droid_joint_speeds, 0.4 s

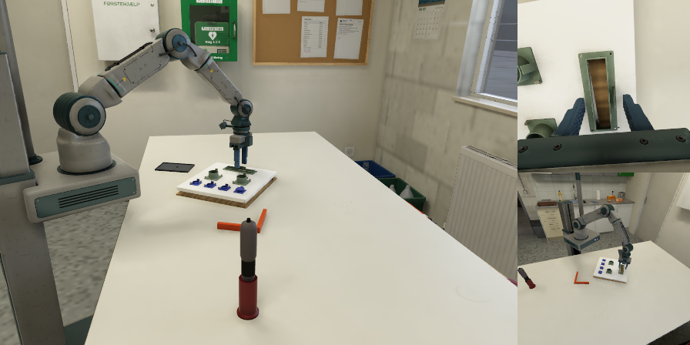R joints -9 56 -12 83 13 45 -124, 647 4 64, -3 -2 -100, 90 44 -4, 54. Torso joints 545. Base. Camera -253 -1186 569, 60 72 -34, 77 -64 2

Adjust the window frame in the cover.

[-0.01, 0.06, -0.01, -0.02, 0.04, -0.04, -0.02, 0.51, 0.001, 0.000, 0.000, 0.000]
